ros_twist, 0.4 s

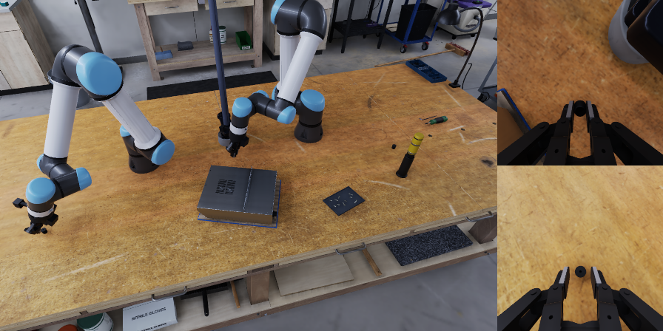R 375 -795 52, -25 -43 -87, -87 50 0, 32. L 154 3 53, -16 -13 -98, -64 76 0, 17. Camera 1235 -184 999, -71 17 -69, 25 97 -2

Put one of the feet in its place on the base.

right_twist: {linear: {x: 0.000, y: 0.000, z: 0.000}, angular: {x: 0.00, y: 0.00, z: 0.00}}
right_gripper: {position: 0.032}
left_twist: {linear: {x: 0.166, y: 0.105, z: 0.066}, angular: {x: 0.00, y: -0.01, z: -0.03}}
left_gripper: {position: 0.011}
